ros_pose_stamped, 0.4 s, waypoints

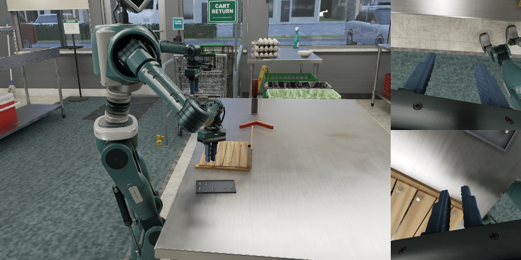R 321 -190 65, -9 -5 -100, -91 -40 10, 17. L 373 336 230, 0 0 -100, -50 -86 1, 56. Base. Camera -9 -1483 631, 19 93 -32, 98 -21 -2
right_pose: {position: {x: 0.3213, y: -0.1903, z: 0.0647}, orientation: {x: 0.836, y: -0.547, z: -0.024, w: 0.044}}
right_gripper: {position: 0.0166}
left_pose: {position: {x: 0.3734, y: 0.3358, z: 0.2295}, orientation: {x: 0.966, y: -0.260, z: -0.002, w: 0.003}}
left_gripper: {position: 0.0561}
base: {forward: 0.0000, left: 0.0000, turn_left: 0.000}

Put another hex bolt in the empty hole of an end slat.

right_pose: {position: {x: 0.3350, y: -0.2636, z: 0.0668}, orientation: {x: 0.757, y: -0.629, z: -0.154, w: -0.090}}
right_gripper: {position: 0.0206}
left_pose: {position: {x: 0.3734, y: 0.3358, z: 0.2299}, orientation: {x: 0.966, y: -0.260, z: -0.002, w: 0.003}}
base: {forward: 0.0001, left: 0.0000, turn_left: 0.000}
